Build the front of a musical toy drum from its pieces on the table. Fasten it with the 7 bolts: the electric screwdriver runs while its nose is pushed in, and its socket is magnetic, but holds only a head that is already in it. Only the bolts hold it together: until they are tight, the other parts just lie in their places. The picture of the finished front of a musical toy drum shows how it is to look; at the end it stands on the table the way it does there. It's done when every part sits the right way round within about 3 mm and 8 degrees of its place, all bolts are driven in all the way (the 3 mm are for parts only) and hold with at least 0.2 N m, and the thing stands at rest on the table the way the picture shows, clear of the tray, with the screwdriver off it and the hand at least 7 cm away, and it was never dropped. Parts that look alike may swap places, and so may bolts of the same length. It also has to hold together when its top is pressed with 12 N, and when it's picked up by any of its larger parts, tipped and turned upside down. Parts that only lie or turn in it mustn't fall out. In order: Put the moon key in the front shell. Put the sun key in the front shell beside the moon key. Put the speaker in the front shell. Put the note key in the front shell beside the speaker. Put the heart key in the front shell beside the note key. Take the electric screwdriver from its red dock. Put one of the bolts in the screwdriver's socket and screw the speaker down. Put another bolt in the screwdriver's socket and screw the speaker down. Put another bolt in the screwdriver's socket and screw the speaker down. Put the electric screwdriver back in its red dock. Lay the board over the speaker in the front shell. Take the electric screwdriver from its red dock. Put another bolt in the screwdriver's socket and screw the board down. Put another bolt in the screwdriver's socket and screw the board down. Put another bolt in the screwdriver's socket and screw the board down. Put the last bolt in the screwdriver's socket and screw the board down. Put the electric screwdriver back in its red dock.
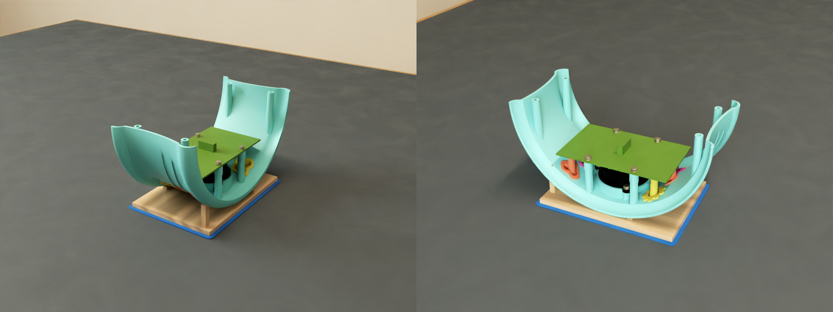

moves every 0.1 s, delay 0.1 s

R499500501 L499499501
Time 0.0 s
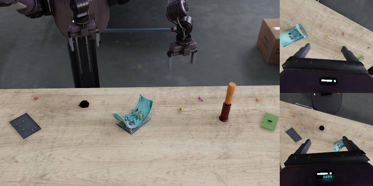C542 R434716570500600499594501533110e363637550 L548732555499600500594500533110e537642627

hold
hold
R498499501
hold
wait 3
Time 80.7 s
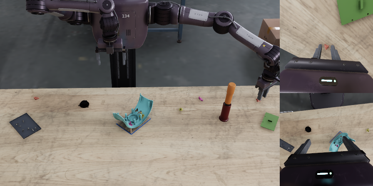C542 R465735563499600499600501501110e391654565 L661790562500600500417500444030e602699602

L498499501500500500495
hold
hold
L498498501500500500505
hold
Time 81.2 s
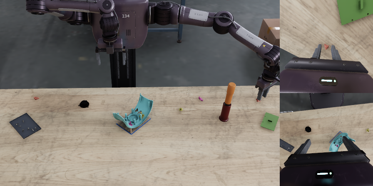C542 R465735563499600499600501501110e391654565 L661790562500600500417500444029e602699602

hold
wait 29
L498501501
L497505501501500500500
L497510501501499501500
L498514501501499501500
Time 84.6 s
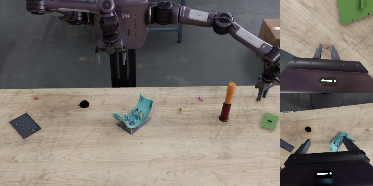C542 R465735563499600499600501501110e391654565 L661791562500600501417500444028e601700601

L498513501501499501500
L498508501
L499503502
L499500502
hold
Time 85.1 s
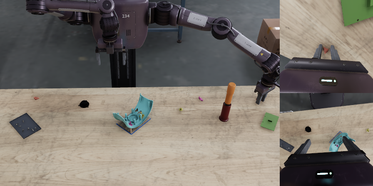C542 R465735563499600499600501501110e391654565 L661798562498600502418499442028e599704596

L498500502
L498500501
hold
L498499501500500500472
hold
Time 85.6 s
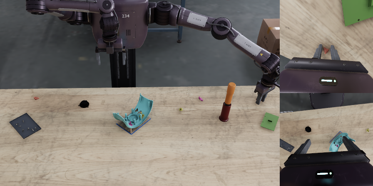C542 R465735563499600499600501501110e391654565 L661798562498600502418500442028e599704596

hold
hold
hold
hold
hold
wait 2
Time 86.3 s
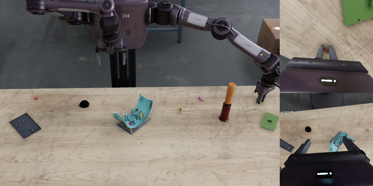C542 R465735563499600499600501501110e391654565 L661798562498600502418500442018e599704595

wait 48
R499500501500500500496
R501501499499503499500 L498494501
R504503497499506497483e502498500 L497488501
R510506493498512495500e503495503 L490479504
R516509488496520492464e505497501 L480471507
R516508488496520492500 L479473508
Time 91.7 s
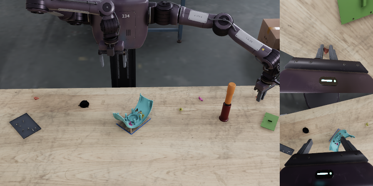C542 R470738559506600495598493482083e391653566 L657790562499600502418500442018e602698606

R512506491496515494500 L483482506
R510506492497512495500 L485489505
R509505492498511495500 L487491504
R509504493498511495500 L487491504
R509504494497510496500 L486491505500500501500
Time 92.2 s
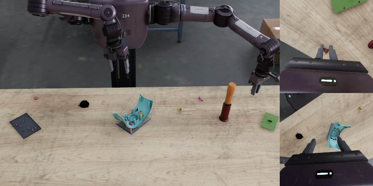C542 R476741554514598488589483459074e393656563 L649783565498600502418500442018e604698618

R508504494497510496483 L487491505
R507503495498509496500 L490493505
R505502497499507497500 L492494504500499500500e500494505
R504502497499505498500e505501498 L493493502
R504502497499505497500 L493493501e500490502
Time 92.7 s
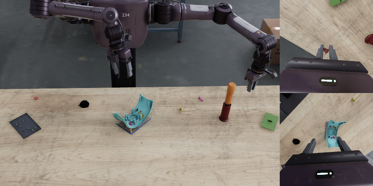C542 R480743551517597483581476447064e396657561 L645780566498600501419499442018e604697623

R504502497499506497500e503504499 L493492503
R504501497498506497500 L493492502e500492502
R503503498499505498500e505506498 L493495504
R504501497499505498500 L493493502e500493502
R504503497499506498500e505505498 L493495504
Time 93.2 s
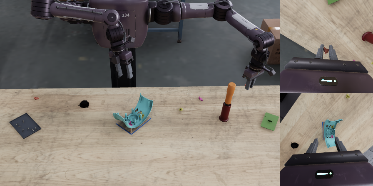C542 R482744549519596479574472439057e397658559 L641777568498600502419499442018e604694626

R505501497498506497500 L493494502e499495502
R504502497499506497500 L492495503
R504501497499505497500 L493493502
R504503497499506497485 L492494503
R514508490498516491500 L480485506500500501500e497487511
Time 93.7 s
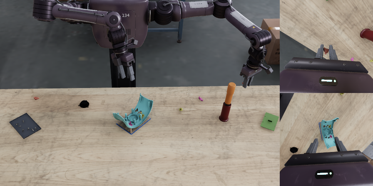C542 R486746547522594475565467431057e399659558 L638774568498600502419499442018e604691629

R525514481498528484472 L465474509e495476520
R530516476499533479500 L456471508500499502500e493475519
R531514474499533475463 L453474504500498504500e493479514
R530515474500532475500 L450481500501497507500e495484506
R528514476500529477483 L448486494501496509500e497485500
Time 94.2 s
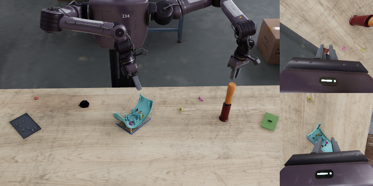C542 R501754534536583457501453412020e407672551 L615761571492600502421495439018e600679639

R524513481500524480500 L447492491501495510500e498486494
R518510486500519484500 L446495489501494512500e498488492
R512505490499514488500 L444497487500494512500e499491490
R508502494499509493500 L442500486500494512500e501498489
R504500498500504496500 L443500485500493513500
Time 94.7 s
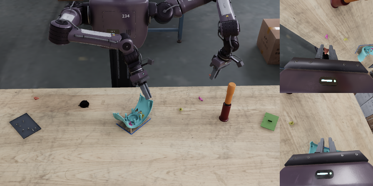C542 R511759526540572444461458418015e414681548 L586759564473596502430481431018e599673635

R501500500500501498503 L446499485501493513500
L448498484501494512500
L448499484500494512500
R499500501500500500495 L448500482500494512500
R499499502 L451499479501494512500
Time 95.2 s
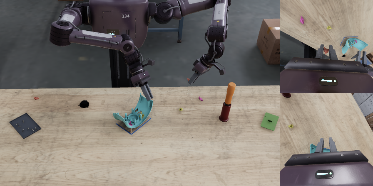C542 R512759526541572444460459418018e414682548 L557759555452587499444468423018e603683629

L453500474502494512500
L454503471502494513500
L456506467502494513500
L460507463503495512500
L462507461503495511500
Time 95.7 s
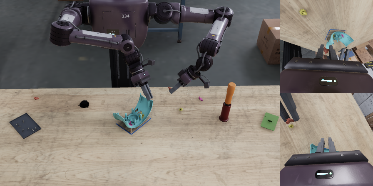C542 R512759526541572444460459418013e415682548 L533762538432574498461461416018e603706611

L463507461503495511500
L468505467502496510500
R499499501 L474504475502497508500
L483503483501497505500
L490502491500498503500
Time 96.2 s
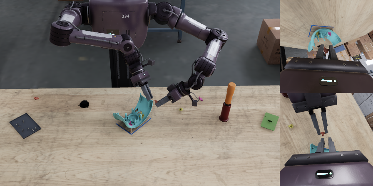C542 R512759526541572444460459418013e415682548 L518765521421562496473460412018e595721596

L495500497
L498500500
hold
L499499501
hold
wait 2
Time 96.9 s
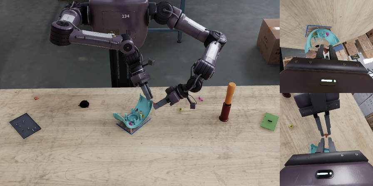C542 R512759526541572444460459418013e415682548 L517765520421561495474460412018e594722595

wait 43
R500502499
R501506496
R502508495
R503507495
R503505496
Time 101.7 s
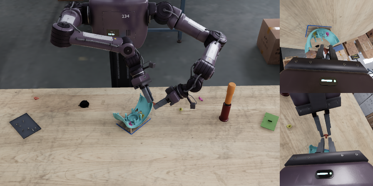C542 R513762523541572444460459418013e416684547 L517765520421561495474460412018e594722595

R501502498
R500500500
hold
R499500501
R500500501499500499487
hold
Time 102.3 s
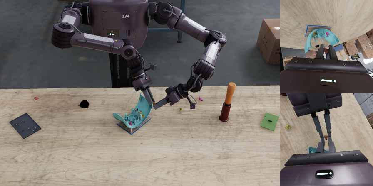C542 R514763522541572444460459418013e416684547 L517765520421561495474460412018e594722595

R499499501500500500500
hold
hold
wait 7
L499499501500499500515
L499499501500499500508
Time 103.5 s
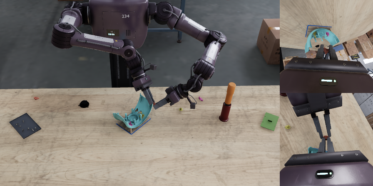C542 R514763522541571443460459418006e416684547 L517765520421561495474460412018e595722595

L499499501500500500500
hold
hold
hold
hold
hold
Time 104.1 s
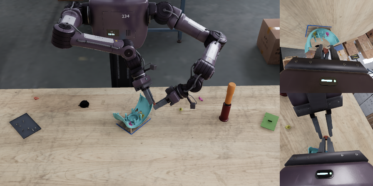C542 R514763522541572443460459418006e416684547 L517765520421561495475460412026e595722595

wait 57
L503497501
L508493502
L516487502
L524483502500500499500e506484502
L535490496501500490500e504476493
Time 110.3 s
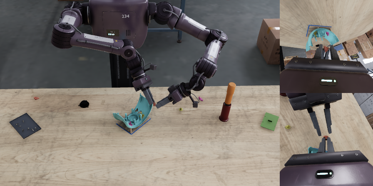C542 R514763522541572443460459418006e416684547 L522762520421561495475460412026e597718597

L546503489501500479500e499474481
R497500500502502499500 L547510485502500473500e494476475
R496501500504504499500 L543512485502500473500e492474473
R494501500506507498500 L540512485502501473500e491469474
R490502501512513496500e497508499 L544512485502500471500e488464473
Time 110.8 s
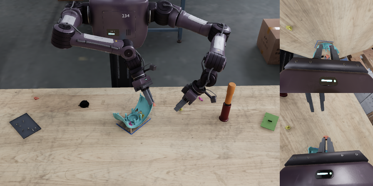C542 R513764522540573444457461418006e416685547 L544764514446584497463473411026e596706589

R485504500519519495500 L550510485502500468500e484464473
R482505500524523493500 L542507487501500472500e483472476
R479508500527526493500 L531509490501500478500
R479506499527528493500 L520505492501500485500e487491484
R479506499527529494500 L512502495500500491500
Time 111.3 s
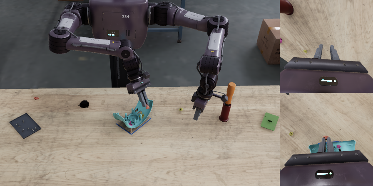C542 R504767522530588464423501437006e410692547 L567770506494600500455498411026e588691576

R478506499526531496500 L505500498500500495500
R478506499525531499500e500502500 L500499501500500498500
R479505500524531502500e507485500 Le498499497
R479503501524532504500e511476501
R479503501524532505500e513477502
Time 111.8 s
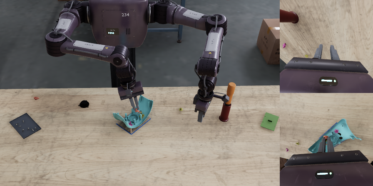C542 R494770521522597492403521490006e409692547 L569770504500600500455500411026e587689575

R479502499523532506500e514483501
R480506500521529506500e513493500
R482513501518525505500e511501499
R489519501511515503500
R496523501504506501500e510510498
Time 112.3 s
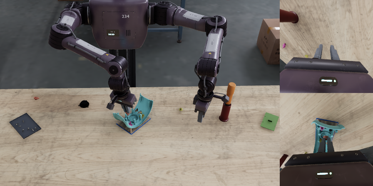C542 R483775520516596524415501553006e414687547 L569771504500600500455500411026e587690575

R499520502
R500512502
hold
R499500501500500500500
R499499501
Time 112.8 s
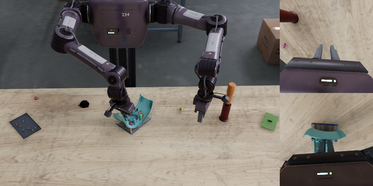C542 R483783521516595525416500555006e416689546 L569771505500600500455501411026e587689575

hold
hold
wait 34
R500501501
R501504499
R501506499
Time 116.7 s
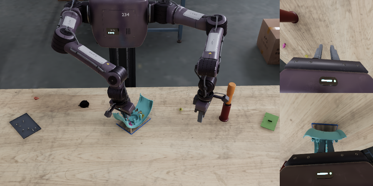C542 R484784520516595525416500555006e417690546 L569771504500600500455501411026e587689575

R501506500
R500505500
R500504499
R499502500
hold
